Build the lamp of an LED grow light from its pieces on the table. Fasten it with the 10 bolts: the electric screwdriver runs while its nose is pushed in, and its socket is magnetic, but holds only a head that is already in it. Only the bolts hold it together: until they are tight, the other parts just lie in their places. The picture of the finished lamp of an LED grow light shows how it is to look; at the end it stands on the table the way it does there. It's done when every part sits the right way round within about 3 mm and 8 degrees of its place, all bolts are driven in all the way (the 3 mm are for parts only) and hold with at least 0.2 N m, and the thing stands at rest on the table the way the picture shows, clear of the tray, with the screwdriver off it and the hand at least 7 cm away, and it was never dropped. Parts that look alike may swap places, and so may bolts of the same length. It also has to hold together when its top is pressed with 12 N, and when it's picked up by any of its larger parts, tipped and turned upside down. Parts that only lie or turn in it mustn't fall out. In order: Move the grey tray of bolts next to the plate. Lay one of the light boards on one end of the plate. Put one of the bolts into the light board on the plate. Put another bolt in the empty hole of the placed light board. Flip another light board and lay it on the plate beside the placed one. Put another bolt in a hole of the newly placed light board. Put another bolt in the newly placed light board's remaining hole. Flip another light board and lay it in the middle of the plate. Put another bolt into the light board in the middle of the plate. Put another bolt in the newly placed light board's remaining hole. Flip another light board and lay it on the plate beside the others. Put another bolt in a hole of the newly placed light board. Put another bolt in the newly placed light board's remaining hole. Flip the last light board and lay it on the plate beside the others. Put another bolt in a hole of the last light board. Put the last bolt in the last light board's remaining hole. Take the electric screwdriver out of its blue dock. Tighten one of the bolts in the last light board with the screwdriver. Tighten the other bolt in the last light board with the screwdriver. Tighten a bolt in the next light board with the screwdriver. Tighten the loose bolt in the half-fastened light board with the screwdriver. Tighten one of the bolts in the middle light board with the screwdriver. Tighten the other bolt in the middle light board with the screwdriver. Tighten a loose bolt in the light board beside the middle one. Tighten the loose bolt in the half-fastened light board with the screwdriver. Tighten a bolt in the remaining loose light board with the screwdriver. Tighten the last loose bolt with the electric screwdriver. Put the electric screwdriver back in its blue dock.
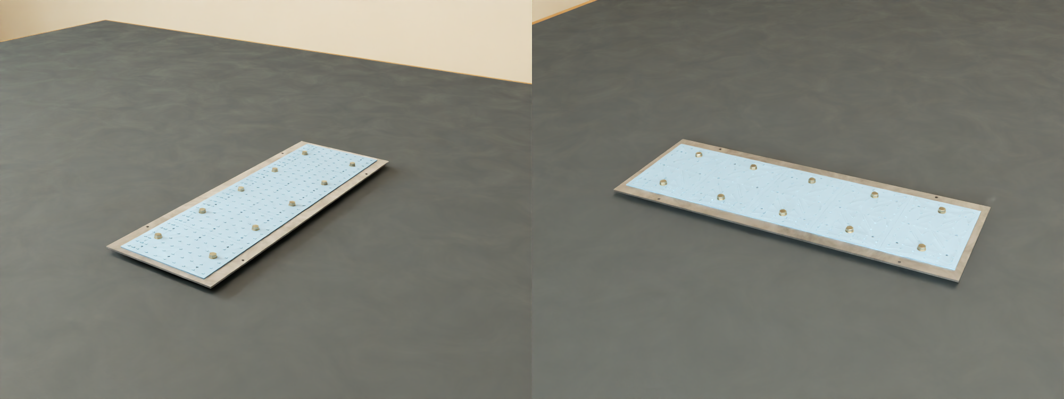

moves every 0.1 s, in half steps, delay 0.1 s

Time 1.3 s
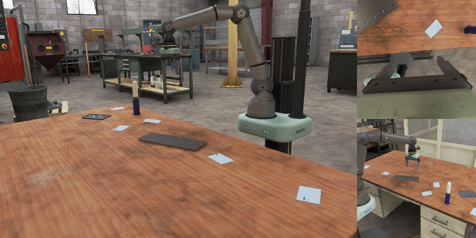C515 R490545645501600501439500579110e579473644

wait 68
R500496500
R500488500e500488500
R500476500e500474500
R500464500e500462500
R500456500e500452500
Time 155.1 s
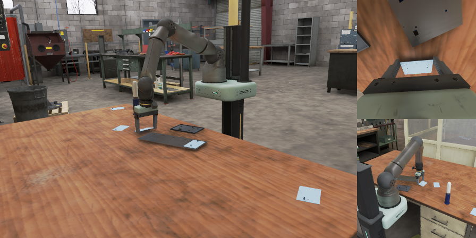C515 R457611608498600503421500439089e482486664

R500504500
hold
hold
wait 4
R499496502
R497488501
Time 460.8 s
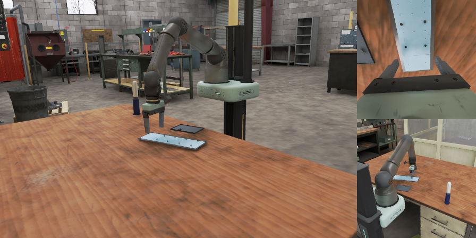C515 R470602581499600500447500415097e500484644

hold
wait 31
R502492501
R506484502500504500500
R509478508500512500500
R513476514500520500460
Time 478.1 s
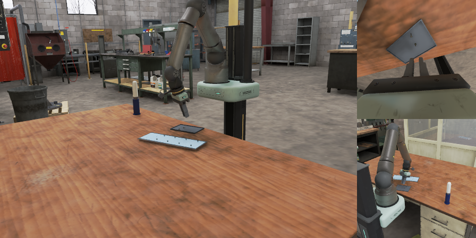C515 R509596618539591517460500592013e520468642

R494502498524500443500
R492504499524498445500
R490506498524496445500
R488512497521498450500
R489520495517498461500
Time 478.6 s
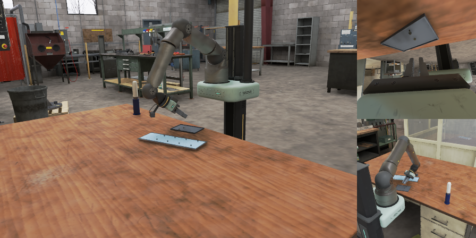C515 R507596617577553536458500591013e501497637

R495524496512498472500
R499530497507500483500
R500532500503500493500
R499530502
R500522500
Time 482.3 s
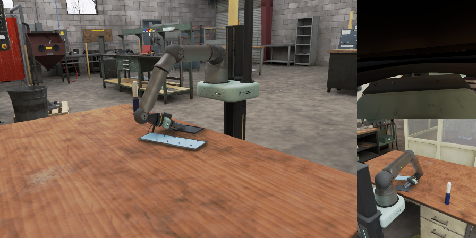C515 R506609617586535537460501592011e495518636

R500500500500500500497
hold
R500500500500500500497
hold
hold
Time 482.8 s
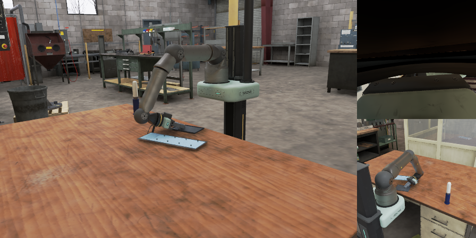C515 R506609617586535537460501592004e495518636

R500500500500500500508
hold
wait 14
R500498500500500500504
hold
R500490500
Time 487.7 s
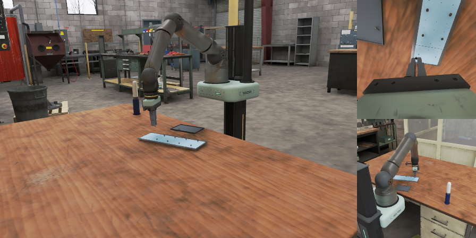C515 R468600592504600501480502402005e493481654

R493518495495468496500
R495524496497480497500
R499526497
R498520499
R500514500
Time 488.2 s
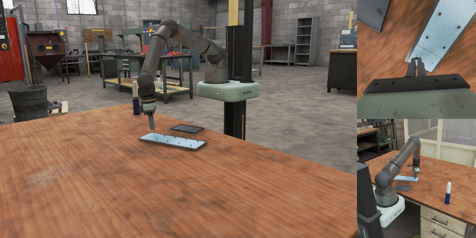C515 R467605591507600500502500400005e489487654

R500508500
hold
hold
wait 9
R500502500
R500504500
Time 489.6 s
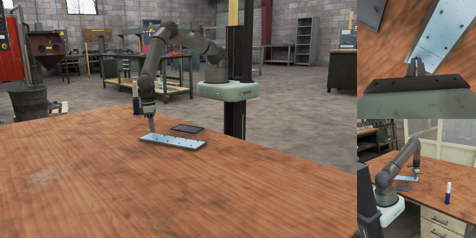C515 R467607591507600500501500400005e489488654

R500506500
R500506500
R500506500
hold
R500504500
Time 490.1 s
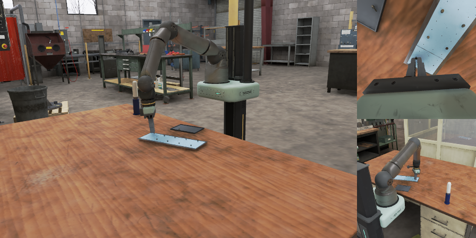C515 R467608591507600500501500400005e488489654

R500504500
R500504500
R499502497
hold
hold
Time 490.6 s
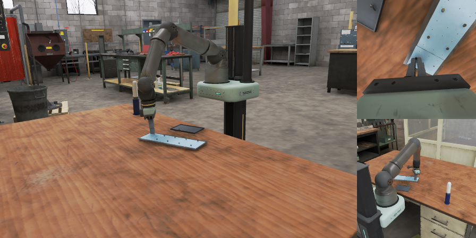C515 R466609591507600500501500400005e488490653

R500500500
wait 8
R500502500
R500504500
R500506500
R500506500501496503500
R500506500501484503500
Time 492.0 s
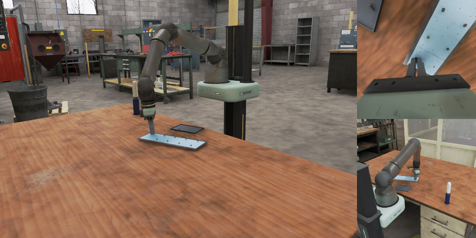C515 R467610591507600500502500400005e488490653

R501506498500470500500
R501506498500456500500
R501506498500446500500
R501506498500442500500
R501504498500444500500
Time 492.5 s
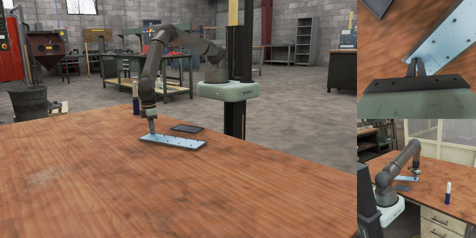C515 R467610590506600503539500408005e487493654

R501504498500456500500
R501504498498474499500
R500504500498498499500
R499504502500522500500
R498506504500540500500
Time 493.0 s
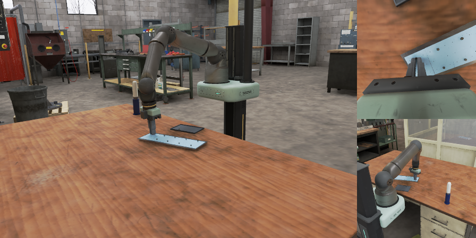C515 R467610590506600504558500419005e486494654

R498506506500550500500
R498506506500552500500
R497506503502552501500
R499506502502554501500e514488487
R501506503500554500500
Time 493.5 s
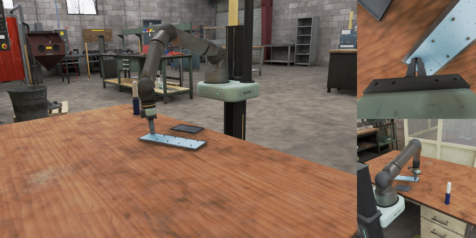C515 R467610590507600501515500401005e488491653

R501504503500554500500
R502504505500554500500
R502506505502554501500
R500506504502554501500
R501506503501554498500
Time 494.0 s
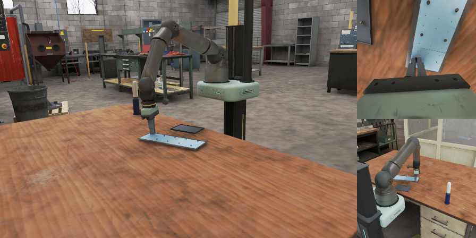C515 R467610591506600497464500407005e491487651

R502506501501550498500
R502506501500540500500
R502506501499526502500
R502506501500514500500
hold
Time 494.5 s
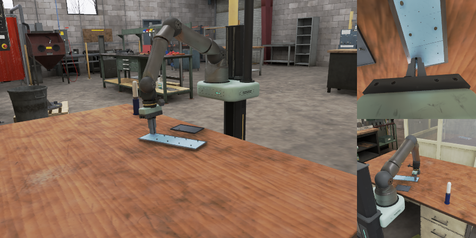C515 R467610592505600495433499426005e494485650

hold
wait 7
R502506501500502500500
R500506500500512500500
R500506500500524500500
R502506501500536500500
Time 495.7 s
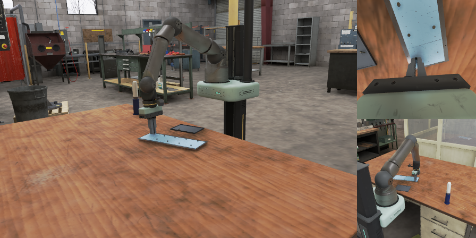C515 R467610592505600495428500431005e495484649

R504506502500548500500
R504506502500554500500
R504506502501554498500
R504506502501552498500
R502504501500552500500
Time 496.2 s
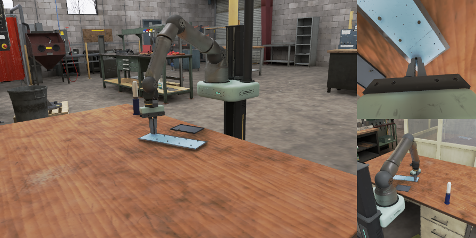C515 R468610592502600493404500471005e500482646

R503504499500554500500
R503504499501554498500
R503504499501554498500
R503504499500554500500
R503504499500554500500
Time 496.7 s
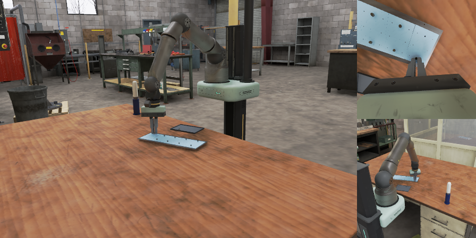C515 R469610592499600493402500521005e507480641

R503504499500552500500
R501504498500542500500
R501506498500530500500
R499506497500516500500
R499506497500506500500
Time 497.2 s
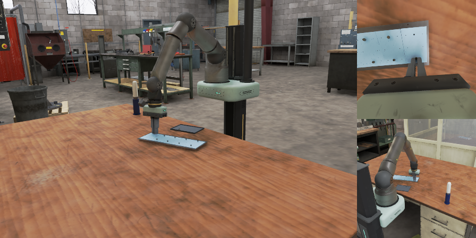C515 R470610592496600495417500556005e512480637

hold
hold
R498506499
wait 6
R499504497500510500500
R499504497500522500500e516506487
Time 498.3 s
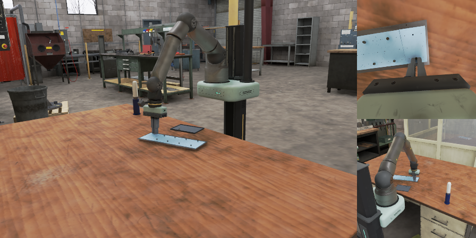C515 R470610592496600495420500560005e512481637

R502502496499534502500
R502502496499546502500
R502502496500552500500
R501502498500554500500
R501502498500554500500
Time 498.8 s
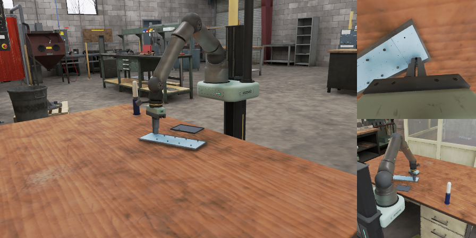C515 R470610591494600498452499588005e520482632

R499502497500554500500
R498500495500554500500
R498500495499552502500
R500502496499552502500
R503502497502552501500
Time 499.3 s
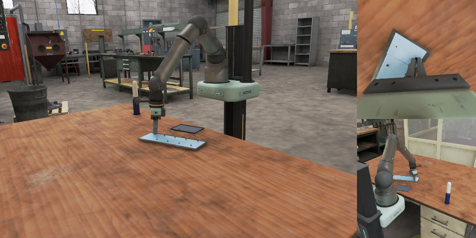C515 R470609590493600501502499600005e526486627

R501502498502552501500
R499502497500552500500
R499500497500544500500
R499500497500532500500
R499500497500518500500
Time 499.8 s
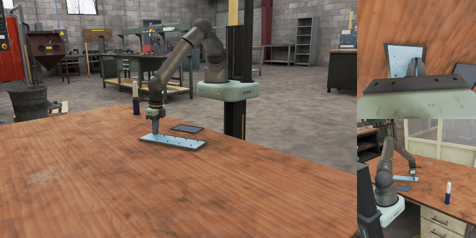C515 R470609589494600505544498590005e531490623

hold
hold
hold
hold
hold
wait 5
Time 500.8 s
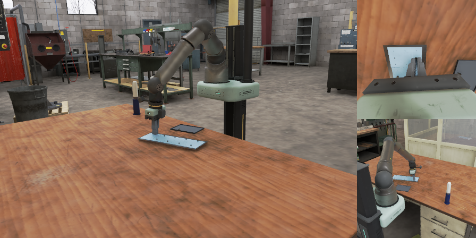C515 R470609589494600505546498589005e531490623

hold
R498502499500508500500
R499504497500520500500
R501504498500534500500
R501504498500546500500
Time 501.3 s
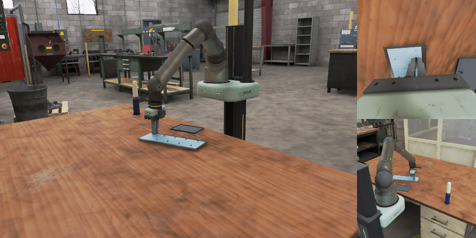C515 R470610589494600506556498583005e532492622

R500504500500550500500e512522488
R500504500501552498500
R498504499501554498500
R496504498500554500500
R496504498500554500500
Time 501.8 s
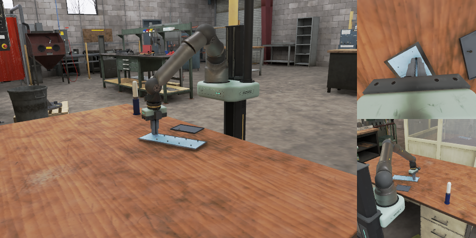C515 R469610589498600508589498546005e534497620

R496504498500552500500
R496504500500552500500
R496504500499554502500
R496504500499554502500
R495504502500552500500
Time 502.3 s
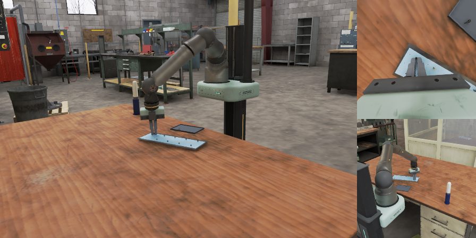C515 R468610589502600508600498497005e534501619

R497504503500544500500e502516494
R497504503502534501500
R497502501502520501500
R499500502
R499498502
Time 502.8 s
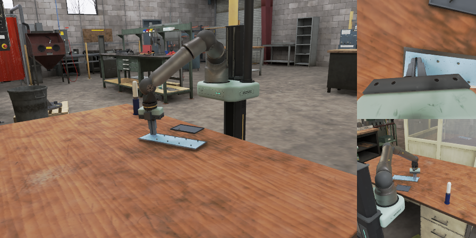C515 R468610589505600507594498466005e534503618

hold
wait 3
R499498502500500500514
R499498502500500500508
hold
R501498498
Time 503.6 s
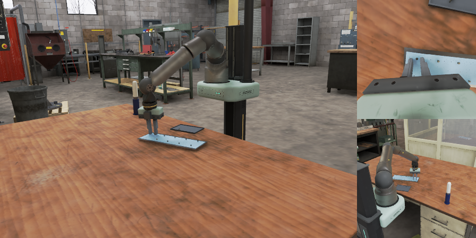C515 R467609589505600507594498466013e534502618

R501492498
R500484500
R500480500
R501480498
R501486498
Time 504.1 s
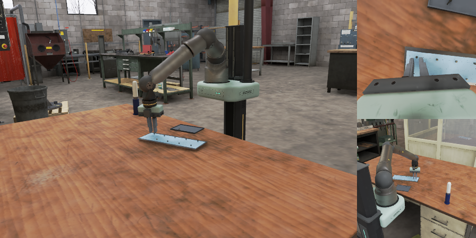C515 R468606589505600507594498466013e535500619

R498492499
hold
hold
hold
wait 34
R502492501
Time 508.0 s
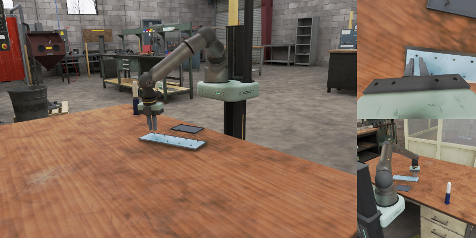C515 R467604589505600507594498466013e535499619

R502482501500496500500
R504474502496486500500
R507474503494474499500
R513478506491460496500
R517486507489448495500
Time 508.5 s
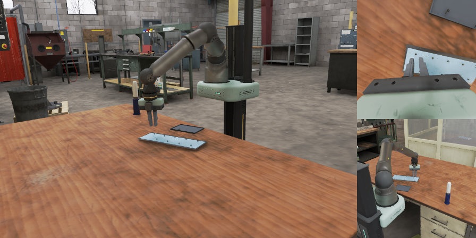C515 R469598589505600503599495485013e536491621

R518492510486440496500
R519498511485436496500
R519498511485436496500e484466522
R522498509485436496500
R524496510485434496500
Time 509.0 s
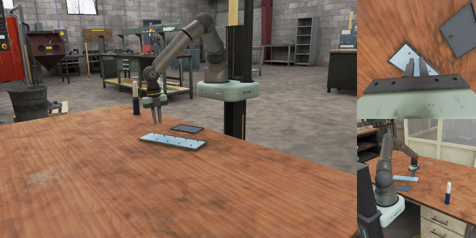C515 R475597592511599493589494545013e532481628

R520496513485434496500
R522496514487436494500
R523496512489436491500
R522498514492436488500
R521498518497436488500
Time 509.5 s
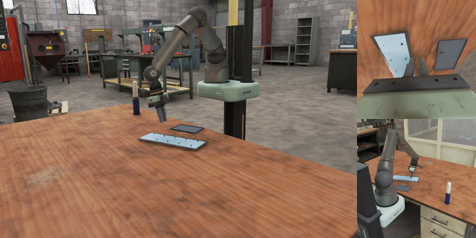C515 R482596596523597492545497589013e523475634

R523498518500436485500
R523500518501436483500
R524500519503436484500e491520492
R523498518503436484500
R523500517503436484500
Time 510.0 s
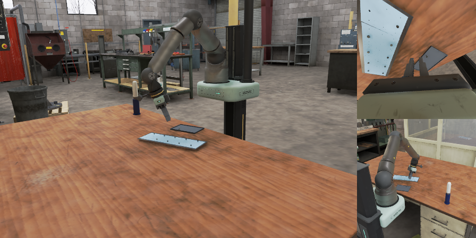C515 R489595601537592512483494598013e519479634

R520500519503436484500
R520500519502434486500
R517500520504436486500
R517500520507436488500
R515498520510436491500
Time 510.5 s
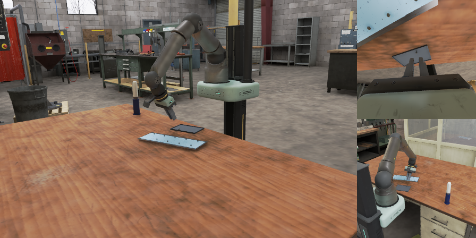C515 R493595607534586539427498569013e520482631

R514500519513436495500
R511502520516436498500e546512474
R510502517518436499500
R510502517518436499500
R508502517516436498500
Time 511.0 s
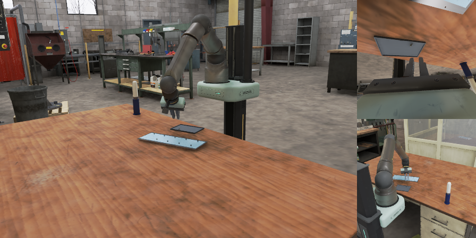C515 R496596613504577564401495512013e532485625

R509500515515436500500
R508498512515434500500
R509500510515434500500
R508502508514436502500
R508502506513436506500e577490498
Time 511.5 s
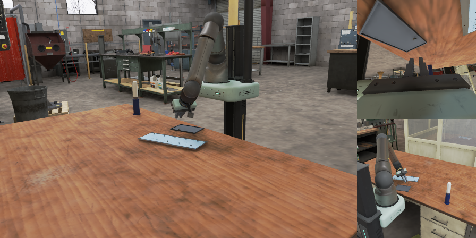C515 R498596616463567564413499451013e548482623

R511500505509436510500
R513500506507436514500
R512502503506436516500
R513502501504436515500
R513502499503436514500
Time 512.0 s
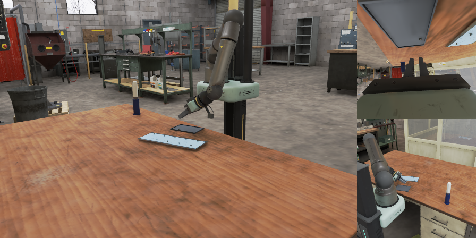C515 R500596616424557532459496409013e574481625

R513504499502436516500
R515504500502440516500
R515504500503446514500
R513504499503450512500
R511502500503456512500e589580536
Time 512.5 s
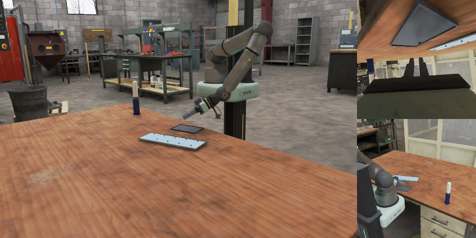C515 R504597616412545486514497401013e613500634

R511506500502460512500e520530504
R512514497501466507500
R511518496500474504500
R506516501501484503500
R504512502
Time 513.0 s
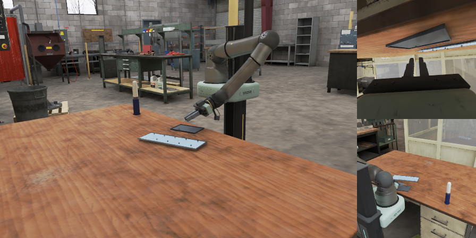C515 R507600615416540463541501409013e614506633

R502506501500498500500
hold
hold
hold
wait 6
R496502498
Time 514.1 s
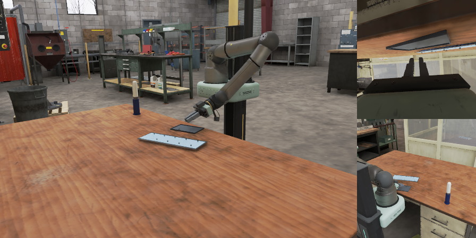C515 R507601616417540462542501409013e614507633

R489504495
R478506491
R467508486
R465512485502500501500e475522478
R473516486
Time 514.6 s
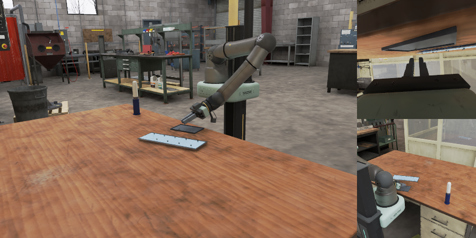C515 R500603613416540462542501409013e609510628

R484518491
R492514494
R496506498
hold
R500502500
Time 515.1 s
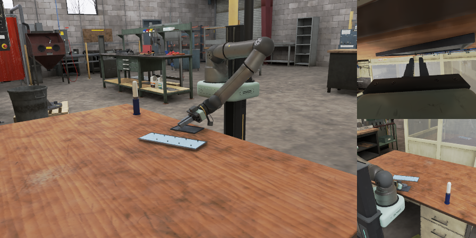C515 R498606611416540462542501409013e606513626

hold
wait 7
R500502500
R500504500499498502500
R498508499499496502500
R500510500500496500500
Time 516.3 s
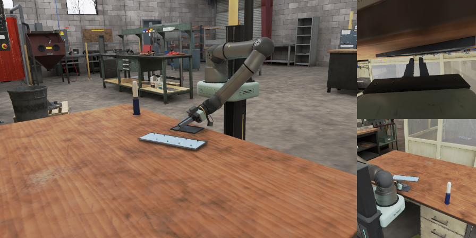C515 R498607611417540461543501410013e606515626

R500508500
R500506500
hold
R500502500
hold
